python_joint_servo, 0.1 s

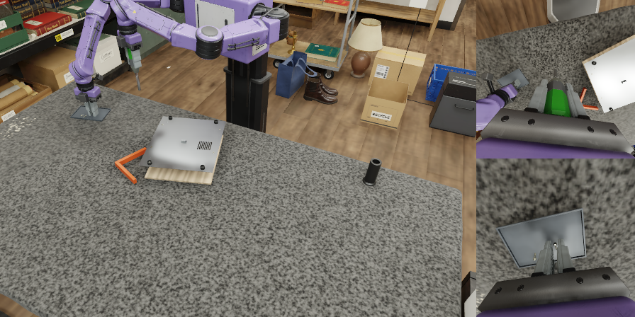R joints 102 47 38 80 -56 -57 12, 536 -374 16, 2 0 -100, -42 91 0, 12. L joints 88 -13 104 69 -50 -129 117, 424 -165 274, -2 0 -100, 18 98 0, 33. Torso joints 761. Base. Camera 1252 941 919, -62 -45 -65, -60 80 1
right.servo_j([1.772, 0.823, 0.662, 1.397, -0.971, -0.988, 0.212])
right.gripper.move(0.012)
left.servo_j([1.532, -0.227, 1.815, 1.201, -0.881, -2.251, 2.049])
left.gripper.move(0.033)
torso.move(0.761)
base.move(0.000, 0.000, 0.000)

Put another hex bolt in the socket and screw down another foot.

right.servo_j([1.774, 0.812, 0.670, 1.383, -0.954, -0.988, 0.203])
left.servo_j([1.544, -0.228, 1.819, 1.200, -0.866, -2.259, 2.055])
left.gripper.move(0.023)
torso.move(0.757)
